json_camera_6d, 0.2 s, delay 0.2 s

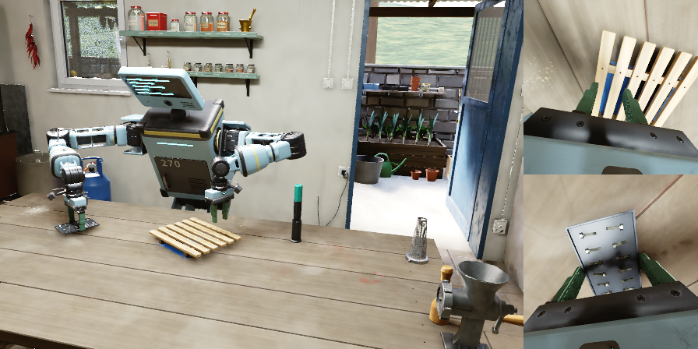R -765 204 1688, -3 97 26, -71 -21 67, 96. L -166 171 1608, -3 97 26, -68 17 -72, 44. Base. Camera 691, 3 -96 -26
{"right": {"position": [-0.765, 0.204, 1.688], "rotation": [-0.700, 0.161, -0.696, -0.714, -0.205, 0.670], "gripper": 0.096}, "left": {"position": [-0.166, 0.171, 1.608], "rotation": [0.736, 0.195, -0.649, -0.677, 0.172, -0.716], "gripper": 0.044}, "base": [0.000, 0.000, 0.000]}

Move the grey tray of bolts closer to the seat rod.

{"right": {"position": [-0.694, 0.195, 1.714], "rotation": [-0.476, 0.219, -0.852, -0.879, -0.148, 0.453], "gripper": 0.086}, "left": {"position": [-0.165, 0.170, 1.608], "rotation": [0.736, 0.194, -0.649, -0.677, 0.171, -0.716], "gripper": 0.044}, "base": [0.000, 0.000, 0.000]}
